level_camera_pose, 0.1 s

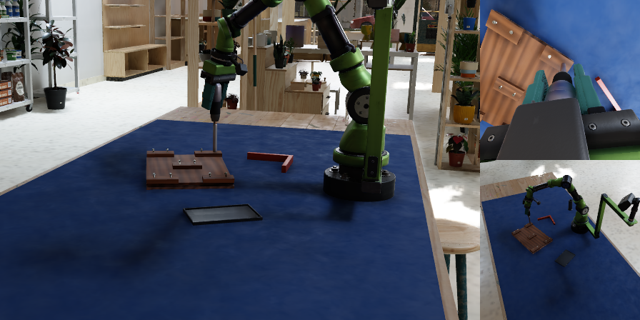R -71 272 1813, -20 97 16, 64 0 77, 37. Camera 434, 1 23 97, 100 -2 0
R482568703480597516564500577037

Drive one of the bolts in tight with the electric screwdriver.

R482569703480597517564500577000
